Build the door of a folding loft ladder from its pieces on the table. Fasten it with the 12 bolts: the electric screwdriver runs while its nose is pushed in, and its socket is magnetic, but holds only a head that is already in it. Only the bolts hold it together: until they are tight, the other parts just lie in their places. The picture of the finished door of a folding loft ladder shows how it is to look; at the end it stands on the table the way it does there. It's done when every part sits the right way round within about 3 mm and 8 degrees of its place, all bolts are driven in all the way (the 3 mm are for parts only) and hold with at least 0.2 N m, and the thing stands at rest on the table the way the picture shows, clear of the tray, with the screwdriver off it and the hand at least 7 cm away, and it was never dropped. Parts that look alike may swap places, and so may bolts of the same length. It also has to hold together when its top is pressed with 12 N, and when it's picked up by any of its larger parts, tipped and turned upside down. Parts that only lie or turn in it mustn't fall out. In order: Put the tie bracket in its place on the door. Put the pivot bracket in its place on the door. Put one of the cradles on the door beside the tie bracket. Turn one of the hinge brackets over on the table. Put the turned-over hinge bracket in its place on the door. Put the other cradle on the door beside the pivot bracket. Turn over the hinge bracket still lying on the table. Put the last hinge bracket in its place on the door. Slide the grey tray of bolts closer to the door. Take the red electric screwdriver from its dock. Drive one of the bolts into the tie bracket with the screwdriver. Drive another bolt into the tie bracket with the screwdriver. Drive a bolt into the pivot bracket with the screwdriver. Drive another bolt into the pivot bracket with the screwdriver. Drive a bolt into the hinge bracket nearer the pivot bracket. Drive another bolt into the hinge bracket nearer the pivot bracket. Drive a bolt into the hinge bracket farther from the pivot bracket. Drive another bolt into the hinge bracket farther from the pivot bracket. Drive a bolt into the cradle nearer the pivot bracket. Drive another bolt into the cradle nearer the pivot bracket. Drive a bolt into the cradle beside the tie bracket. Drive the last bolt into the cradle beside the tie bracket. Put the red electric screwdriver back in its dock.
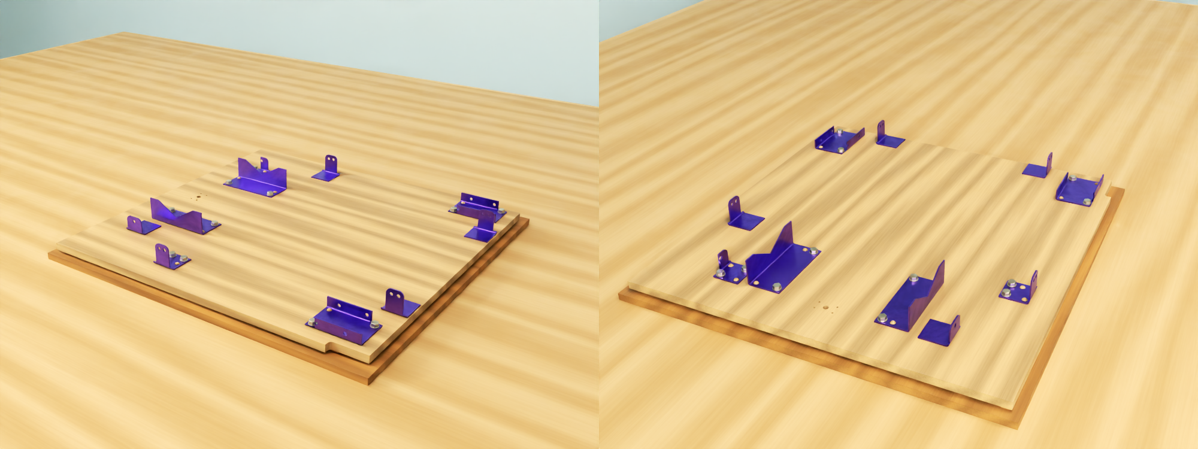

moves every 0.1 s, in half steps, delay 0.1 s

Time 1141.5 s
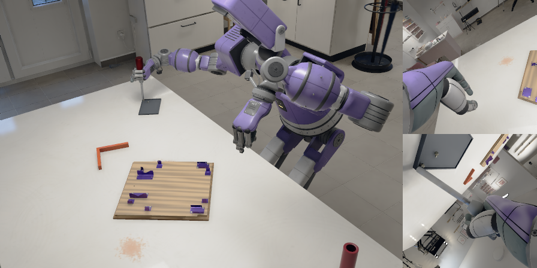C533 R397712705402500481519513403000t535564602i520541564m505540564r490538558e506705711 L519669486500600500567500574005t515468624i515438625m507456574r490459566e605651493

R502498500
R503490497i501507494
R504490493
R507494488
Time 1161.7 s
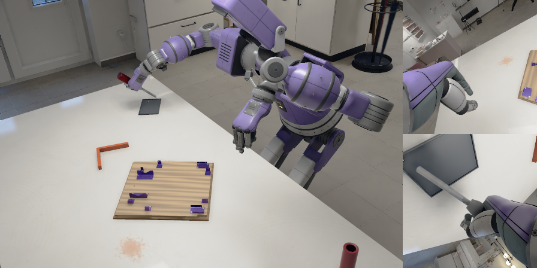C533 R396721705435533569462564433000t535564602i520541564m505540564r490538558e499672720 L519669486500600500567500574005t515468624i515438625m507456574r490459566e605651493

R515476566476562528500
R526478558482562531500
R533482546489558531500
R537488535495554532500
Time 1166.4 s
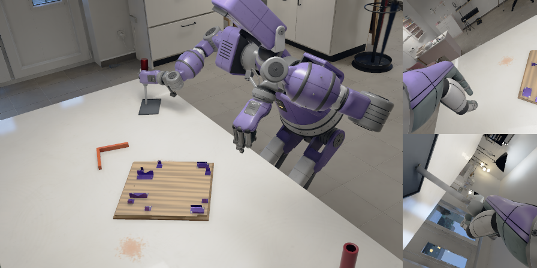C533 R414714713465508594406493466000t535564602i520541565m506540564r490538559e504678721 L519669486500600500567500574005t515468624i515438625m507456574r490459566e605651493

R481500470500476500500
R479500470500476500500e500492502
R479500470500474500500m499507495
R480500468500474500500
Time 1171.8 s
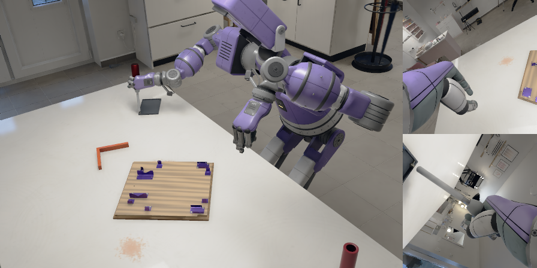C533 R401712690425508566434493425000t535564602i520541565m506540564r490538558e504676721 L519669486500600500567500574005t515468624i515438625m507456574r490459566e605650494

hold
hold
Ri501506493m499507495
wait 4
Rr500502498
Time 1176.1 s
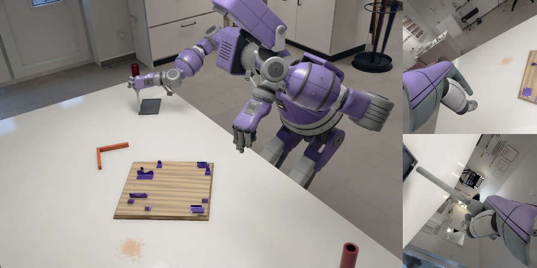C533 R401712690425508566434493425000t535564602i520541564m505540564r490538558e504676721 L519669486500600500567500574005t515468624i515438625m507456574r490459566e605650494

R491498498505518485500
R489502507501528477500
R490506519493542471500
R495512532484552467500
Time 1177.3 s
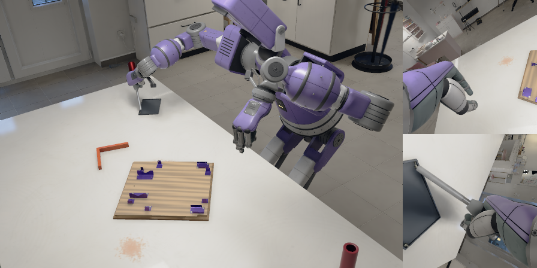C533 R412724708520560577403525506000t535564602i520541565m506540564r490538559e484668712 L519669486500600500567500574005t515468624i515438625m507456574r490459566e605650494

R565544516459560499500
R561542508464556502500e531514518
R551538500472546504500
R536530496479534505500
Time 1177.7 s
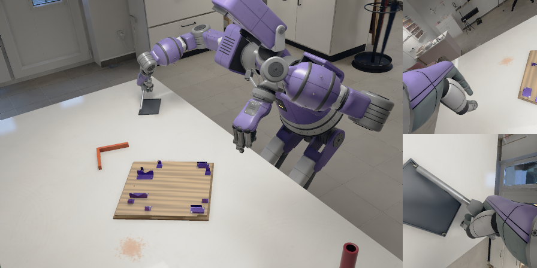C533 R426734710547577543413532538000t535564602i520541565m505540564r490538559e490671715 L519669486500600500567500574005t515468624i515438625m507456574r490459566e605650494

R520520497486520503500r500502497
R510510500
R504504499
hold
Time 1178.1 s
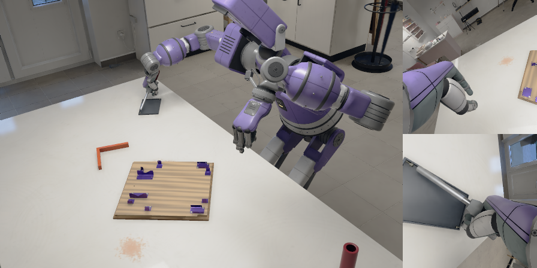C533 R432739709551582526420535549000t535564602i520541565m505540564r490538559e493673717 L519669486500600500567500574005t515468624i515438625m507456574r490459566e605650494

hold
R498498500500500502500m500507495
hold
Rr499502497
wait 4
Ri501506493
Rr500502497
hold
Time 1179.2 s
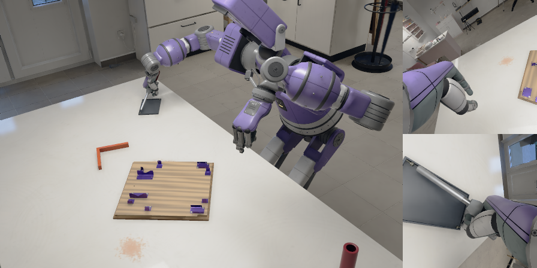C533 R432740709551582526419534548000t535564602i520541564m505540564r490538558e493674717 L519669486500600500567500574005t515468624i515438625m507456574r490459566e605650494

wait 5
Ri501507494
Rm501508496
hold
hold
R498500500501498506500m500507495
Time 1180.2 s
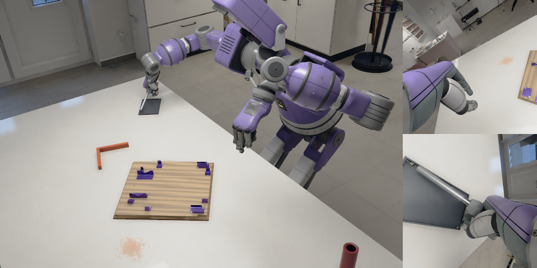C533 R432740709551582526419534548000t535564602i521541565m506540564r490538558e493674717 L519669486500600500567500574005t515468624i515438625m507456574r490459566e605650494

R494502501504492516500
R491506504507486523500
R489510507509484529500m499507495r500502498e534510515
R489510505509484531500i500507493
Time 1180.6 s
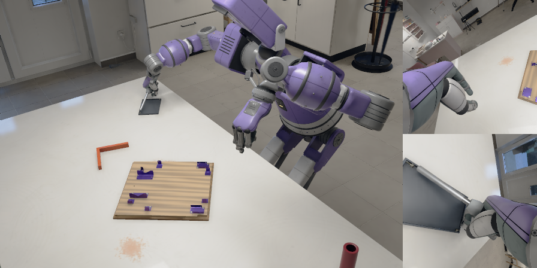C533 R430741710541586531414525545000t535564602i521541565m506540564r490538558e497675718 L519669486500600500567500574005t515468624i515438625m507456574r490459566e605650494

R489510505508486527500
R490510502504490518500
R496512501502496508500
R498508499
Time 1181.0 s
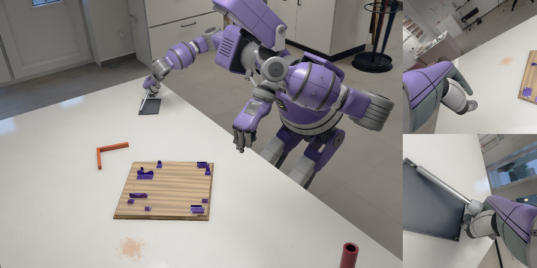C533 R427743711523589539407507537000t535564602i520541564m505540564r490538559e502677720 L519669486500600500567500574005t515468624i515438625m507456574r490459566e605650494

R496504499
R496502499
R496504499
R497502497i501507494r500502497
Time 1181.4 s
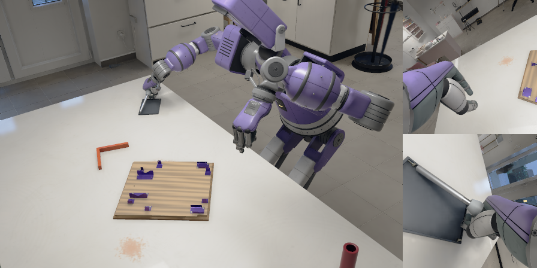C533 R426745711522590539407506537000t535564602i520541564m505540564r490538559e501677720 L519669486500600500567500574005t515468624i515438625m507456574r490459566e605650494

R497500497
R499500496
R499500494
R501498494499504494500r500501497
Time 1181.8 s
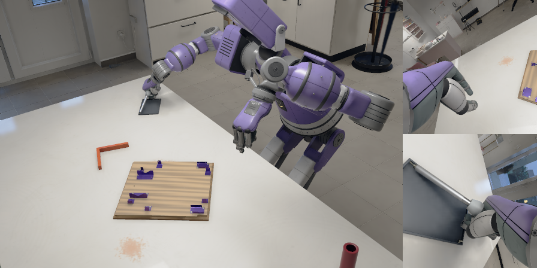C533 R426745711521590538407506536000t535564602i520541564m505540564r490538559e501677720 L519669486500600500567500574005t515468624i515438625m507456574r490459566e605650494

R504496493496510484500
R508494492492516475500
R510494489488520468500
R509492488488522464500
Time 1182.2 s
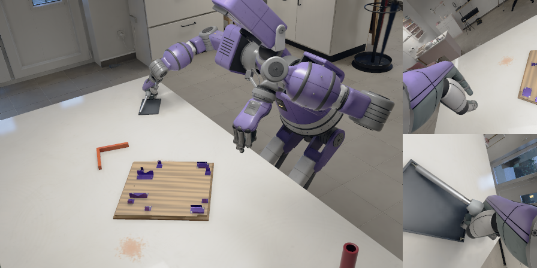C533 R428745709532589534410517541000t535564602i520541564m505540564r490538559e498676719 L519669486500600500567500574005t515468624i515438625m507456574r490459566e605650494

R511490487487522462500m501508496
R509488488487524460500
R507488488487524460500
R506486488487524462500
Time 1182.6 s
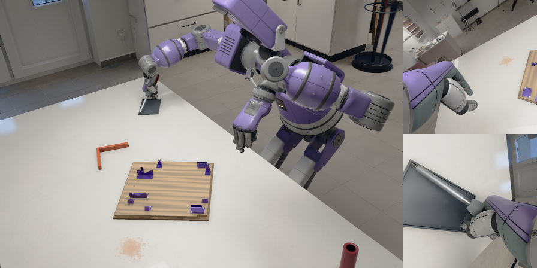C533 R432743707558579518425543550000t535564602i520541564m506540564r490538559e488671714 L519669486500600500567500574005t515468624i515438625m507456574r490459566e605650494

R506486488487524462500
R506488488488522464500
R504488489488522466500e443486448
R502490491492516475500r500501496
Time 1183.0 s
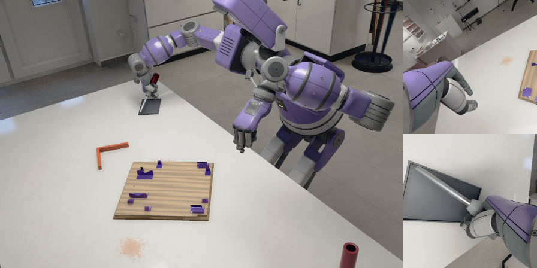C533 R434740704579562500448566554000t535564602i520541564m506540564r490538559e477664706 L519669486500600500567500574005t515468624i515438625m507456574r490459566e605650494

R499494496499510486500
R497498503505500503500m500507495
R494502510510492518500i502507495
R489506513516482533500
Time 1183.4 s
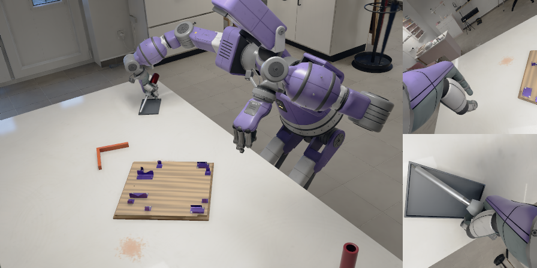C533 R435739703584554494457573554000t535564602i520540564m506540564r490538558e472664701 L519669486500600500567500574005t515468624i515438625m507456574r490459566e605651493

R485510514521474546500r500501497
R480512513523472556500m499508496e575540557
R478512513524470560500
R479512515524470558500i500507495
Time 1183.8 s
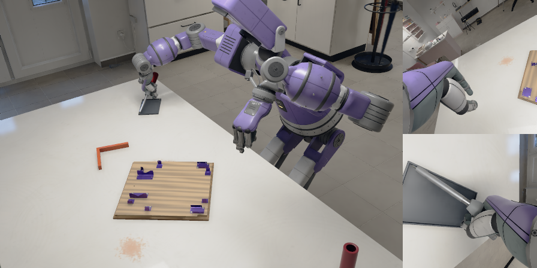C533 R432742707563576516429548551000t535564602i521540564m506540564r490538558e486670713 L519669486500600500567500574005t515468624i515438625m507456574r490459566e605650494

R481514515523472556500r500500498
R486510509518480541500e548518520
R493506504509490522500
R496502501504498509500
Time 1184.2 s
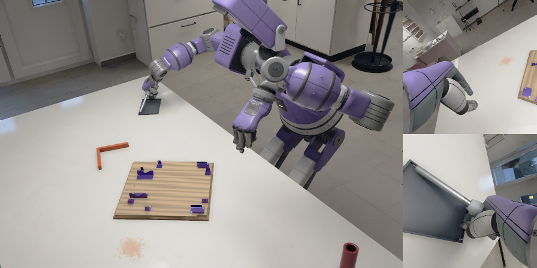C533 R426745710526589537408511538000t535564602i520541564m505540564r490538558e500677719 L519669486500600500567500574005t515468624i515438625m507456574r490459566e605650494

R500502498502502501500
R503500495498508490500
R507496494493514479500
R511494493491520469500m501508496
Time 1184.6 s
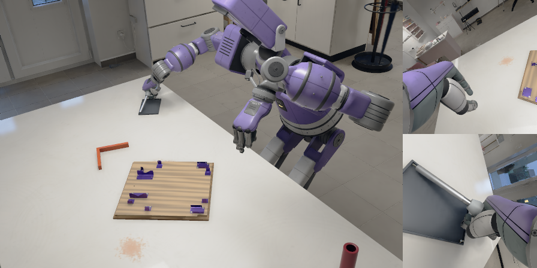C533 R426745710524590537408509537000t535564602i520541564m505540564r490538559e500677719 L519669486500600500567500574005t515468624i515438625m507456574r490459566e605650494

R512494491488522464500
R512492489487522462500r500501497
R510490489487524460500
R508488490487524462500
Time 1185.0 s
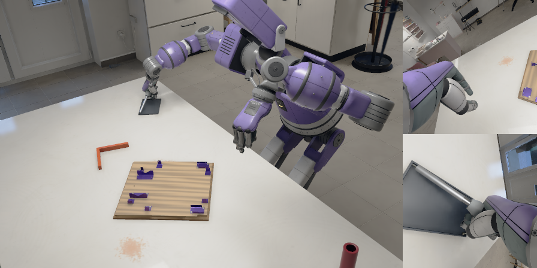C533 R430744707548584525418533547000t535564602i520541564m506540564r490538559e492674716 L519669486500600500567500574005t515468624i515438625m507456574r490459566e605650494

R508486490487524462500
R507486488489524460500
R506486488489524460500
R506486490489524463500
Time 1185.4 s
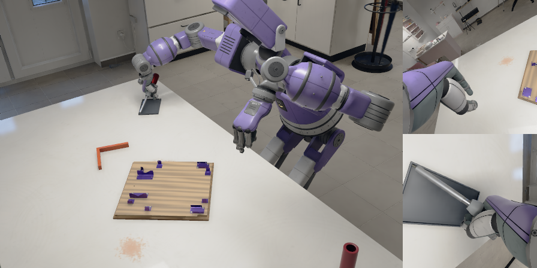C533 R433741705572569508438558553000t535564602i520541564m506540564r490538559e481666709 L519669486500600500567500574005t515468624i515438625m507456574r490459566e605650494

R504486493490520467500
R503486497495514479500m499507496r500500497
R503486503
R506482509i501507495
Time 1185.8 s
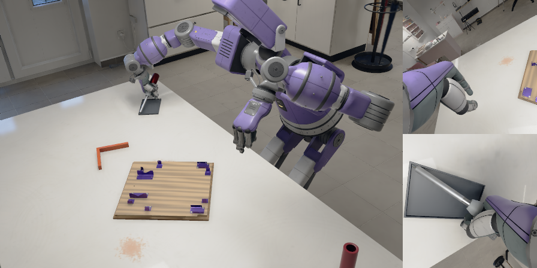C533 R435738703585553493458573554000t535564602i520541564m506540564r490538559e472663700 L519669486500600500567500574005t515468624i515438625m507456574r490459566e605650494

R511474514
R516472515500502500500i501507495
R517472512
R512480509m500507495
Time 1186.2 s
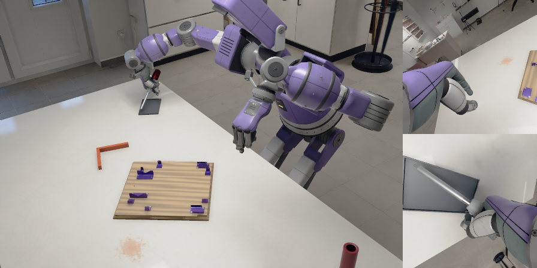C533 R437734705585552492460574555000t535564602i521541564m505540564r490537558e475663704 L519669486500600500567500574005t515468624i515438625m507456574r490459566e605650494

hold
hold
hold
hold
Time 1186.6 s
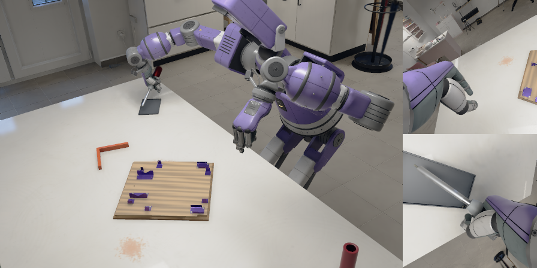C533 R439731706585552492461574555000t535564602i521541564m505540564r490537558e477664706 L519669486500600500567500574005t515468624i515438625m507456574r490459566e605650494

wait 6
Rr500501498
Ri500507494m500508496
hold
hold
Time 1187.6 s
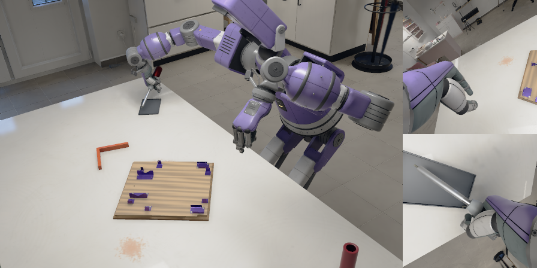C533 R439731706585551492461574555000t535564602i521541564m505540564r490538558e477664706 L519669486500600500567500574005t515468624i515438625m507456574r490459566e605650494

hold
hold
Ri501507494
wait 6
Rr500501497
hold
hold
hold
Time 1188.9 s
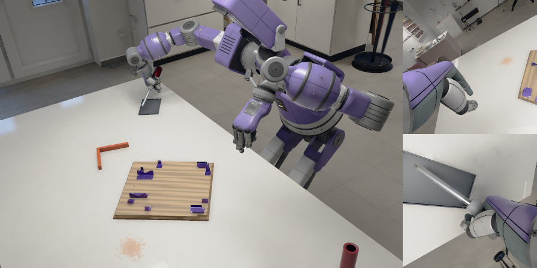C533 R439731706585551492461574555000t535564602i520541564m505540564r490538558e477664706 L519669486500600500567500574005t515468624i515438625m507456574r490459566e605650494

hold
hold
Rm500507495
hold
hold
Ri501507494
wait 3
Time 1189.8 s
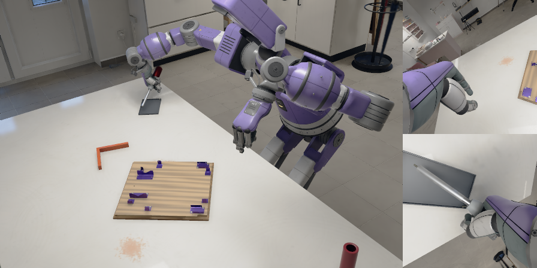C533 R439731706585551492461574555000t535564602i521541564m506540564r490538558e477664706 L519669486500600500567500574005t515468624i515438625m507456574r490459566e605650494

hold
Rm500508496
hold
hold
Rr499501498
hold
hold
hold
Rr500501498
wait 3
R500498498
R505492495504494499500
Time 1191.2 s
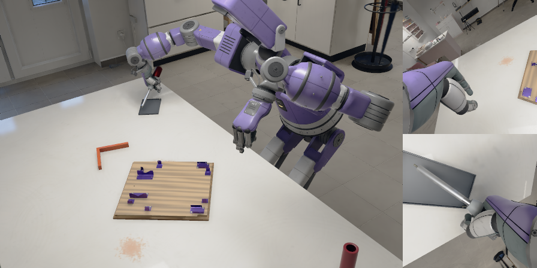C533 R439731706585551492461574555000t535564602i521541564m506540564r490538559e477664706 L519669486500600500567500574005t515468624i515438625m507456574r490459566e605650494

R512484489506486499500
R515472478510474500500r500501498
R514460464514460499500
R508452445518446500500
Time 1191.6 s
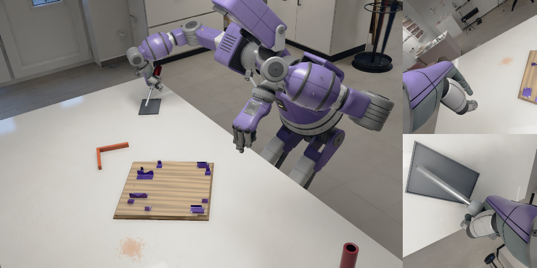C533 R441727704586551506454571553000t535564602i521541564m506540564r490538559e480665708 L519669486500600500567500574005t515468624i515438625m507456574r490459566e605650494

R502450430522438499500
R495450415523434501500e469474472
R490450404523434503500
R489458398522436505500m499507496
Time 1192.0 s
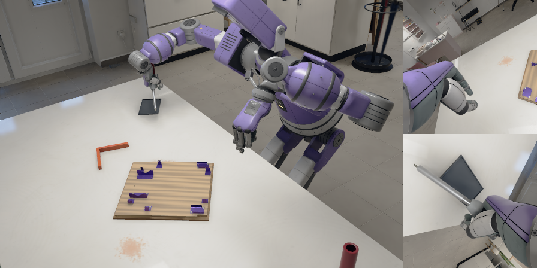C533 R441717690573546551433564538000t535564602i521541564m506540564r490538559e477661706 L519669486500600500567500574005t515468624i515438625m507456574r490459566e605650494

R487464392520438508500e448426426
R488470388517440510500e450412409
R487470390515444513500e460404396
R488474394513448513500e470410388
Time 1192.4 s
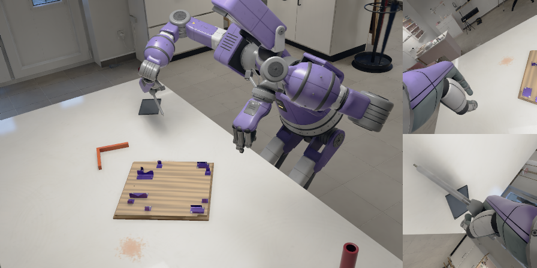C533 R437709669538540583417555512000t535564602i521541564m505540564r490538559e467647691 L519669486500600500567500574005t515468624i515438625m507456574r490459566e605651493

R490476394511450514500
R491478391509450514500
R492482393505450513500
R493482391506450515500e490482420
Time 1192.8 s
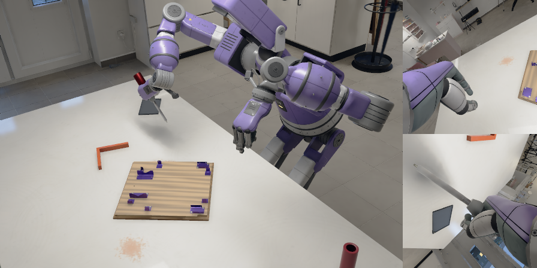C533 R433705647501533594413547485000t535564602i521541564m505540564r490538559e461633668 L519669486500600500567500574005t515468624i515438625m507456574r490459566e605650493

R498482392504450516500m500507496e490496430
R501484391504450518500e488510439
R502486393502452516500e488520449
R500488393500452516500e485536460
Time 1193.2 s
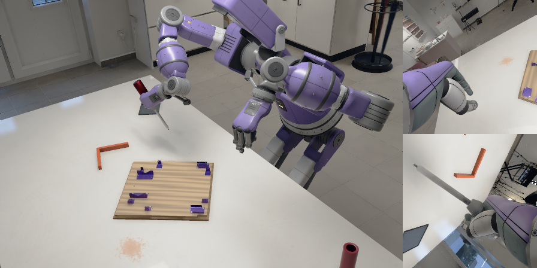C533 R432701624464527589419538455000t535564602i521541564m505540564r490538559e459632652 L519669486500600500567500574005t515468624i515438625m507456574r490459566e605650494

R498488394498452517500e480554474
R501488397498452517500e478564485
R502488401496450517500m501507496r501501497e479564490
R501490405494450518500e485562495
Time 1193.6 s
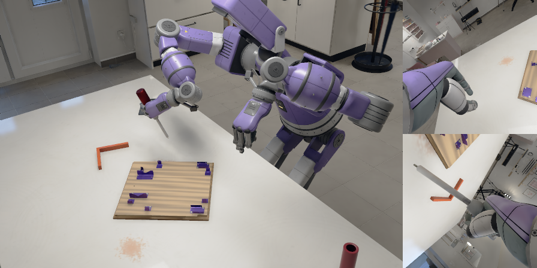C533 R431699600433521571436530430000t535564602i521541564m505540564r490538559e455642644 L519669486500600500567500574005t515468624i515438625m507456574r490459566e605651493

R500492402492448518500e487560497
R500500402493448516500i500507495e490560500
R496494402490448517500r499501498e495540503 Le500496500
R494504403490446517500m499507496
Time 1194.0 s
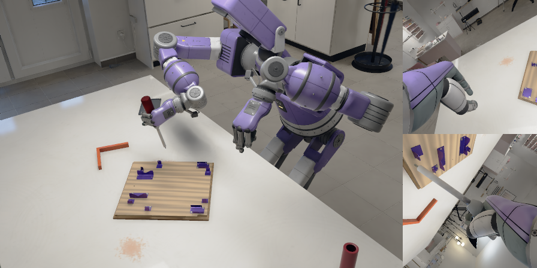C533 R431698578410515541462520410000t535564602i520541564m506540564r491538558e453654642 L519670486500600500567500574005t515468624i515438625m507456574r490459566e605651493

R490500404485444516500e498516509
R484514411488448511500
R477514417488450511500
R473516435488460509500
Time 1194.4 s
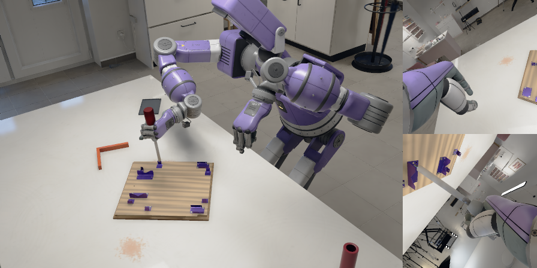C533 R428699557400506504497509400000t535564602i520541564m505540564r490538558e452659641 L519669486500600500567500574005t515468624i515438625m507456574r490459566e604652493

R473526453491470504500
R475526473494480501500i501507494
R481524490498490500500e501524512
R488516501
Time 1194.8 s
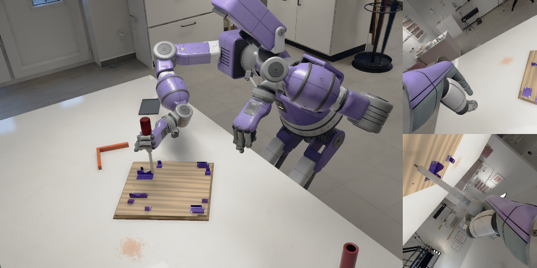C533 R424704546401502484516504401000t535564602i520541564m505540564r490538558e452663641 L519669486500600500567500574005t515468624i515438625m507456574r490459566e604651493

R492510502
hold
R498498500500498498500
hold
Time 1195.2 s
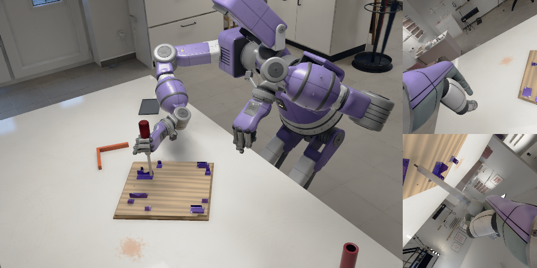C533 R423706546401502484516504401000t535564602i520541564m505540564r490538558e452666642 L519669486500600500567500574005t515468624i515438625m507456574r490459566e605650493

hold
R500498500500500498500
hold
Ri501507494
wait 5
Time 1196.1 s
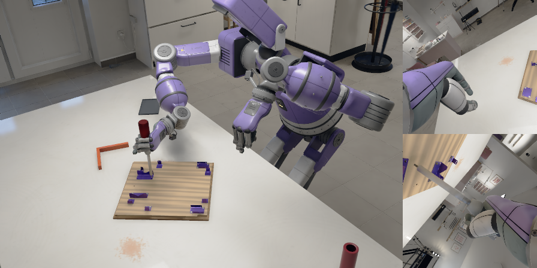C533 R423706546401502483517504402000t535564602i520541564m505540564r490538558e452666642 L519669486500600500567500574005t515468624i515438625m507456574r490459566e605650494

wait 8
R500502502
R497508505500500498500
R495512505
R497510503
R499508502500500498500
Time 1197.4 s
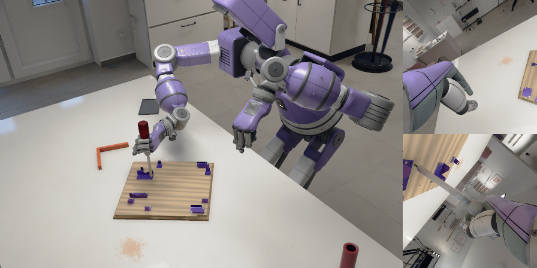C533 R422708547401503483517503401000t535564602i520541564m505540564r490538558e452667643 L519669486500600500567500574005t515468624i515438625m507456574r490459566e605650493

R500504500
R500504500
R502504500
R500504500
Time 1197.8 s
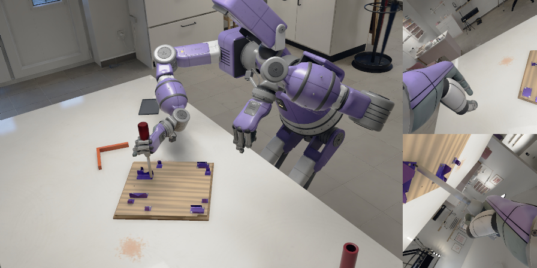C533 R422709547401503483517503401000t535564602i520541564m505540564r490538558e452668643 L519669486500600500567500574005t515468624i515438625m507456574r490459566e605650493

R500502500
Rm501507496
hold
R500500500
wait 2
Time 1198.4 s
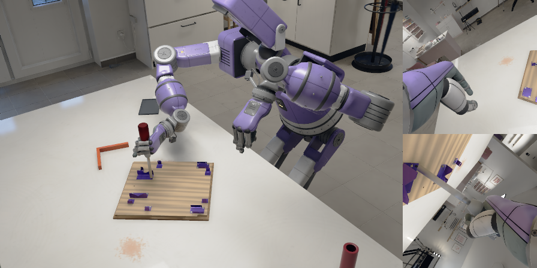C533 R422710547401503483517503402000t535564602i521541564m506540564r490538558e452668643 L519669486500600500567500574005t515468624i515438625m507456574r490459566e605650494

Rm499507496
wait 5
R502502500
R500512500
R500520500
R502524501
hold
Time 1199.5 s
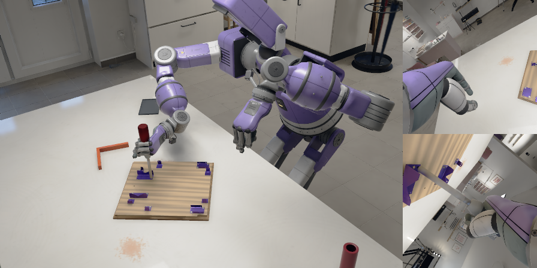C533 R422711547401503483517503401000t535564602i520541564m505540564r490538558e452669642 L519669486500600500567500574005t515468624i515438625m507456574r490459566e605650494

hold
R502514500
R502512500
hold
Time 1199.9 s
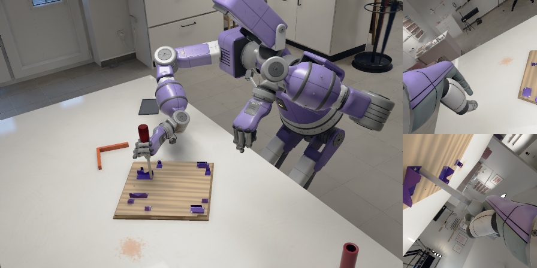C533 R422711547402504483517502401000t535564602i520541564m505540564r490538558e452669642 L519669486500600500567500574005t515468624i515438625m507456574r490459566e605650494

R502512501
hold
Rr501501498
hold
